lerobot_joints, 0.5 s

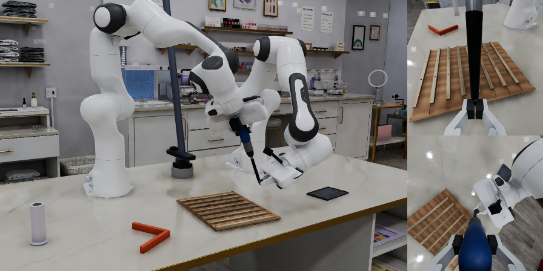R joints 33 -3 -2 135 47 47 -135, 470 -36 278, -12 56 -82, 75 60 29, 34. L joints 13 31 7 123 75 62 30, 495 40 90, -30 -83 -46, -94 34 0, 2. Camera 1574 -923 509, -82 54 -17, 55 84 1
{"right_j1.pos": 32.9, "right_j2.pos": -3.4, "right_j3.pos": -2.0, "right_j4.pos": 135.1, "right_j5.pos": 47.2, "right_j6.pos": 46.6, "right_j7.pos": -135.5, "right_grip.pos": 43, "left_j1.pos": 13.5, "left_j2.pos": 31.1, "left_j3.pos": 7.4, "left_j4.pos": 123.2, "left_j5.pos": 74.8, "left_j6.pos": 62.2, "left_j7.pos": 29.9, "left_grip.pos": 2}

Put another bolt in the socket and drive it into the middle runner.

{"right_j1.pos": 32.9, "right_j2.pos": -4.1, "right_j3.pos": -1.9, "right_j4.pos": 135.6, "right_j5.pos": 46.9, "right_j6.pos": 46.5, "right_j7.pos": -135.1, "right_grip.pos": 0, "left_j1.pos": 13.5, "left_j2.pos": 30.8, "left_j3.pos": 7.4, "left_j4.pos": 123.2, "left_j5.pos": 74.9, "left_j6.pos": 62.5, "left_j7.pos": 30.0, "left_grip.pos": 4}
